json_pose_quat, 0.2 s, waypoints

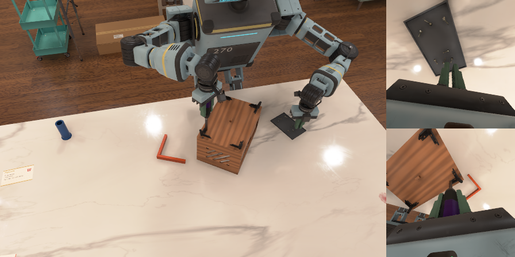R 512 -230 280, 1 1 -100, 56 -83 0, 29. L 477 235 40, -1 1 -100, 19 98 0, 8. Base. Camera 1256 -431 1082, -63 13 -76, 20 98 -1
{"right": {"position": [0.512, -0.230, 0.280], "rotation": [0.002, -0.956, -0.294, -0.004], "gripper": 0.029}, "left": {"position": [0.477, 0.235, 0.040], "rotation": [0.005, -0.093, -0.996, -0.003], "gripper": 0.008}, "base": [0.000, 0.000, 0.000]}

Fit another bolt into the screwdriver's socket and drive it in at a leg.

{"right": {"position": [0.513, -0.230, 0.276], "rotation": [0.005, -0.956, -0.293, -0.002], "gripper": 0.000}, "left": {"position": [0.478, 0.234, 0.023], "rotation": [0.005, -0.089, -0.996, -0.003], "gripper": 0.009}}
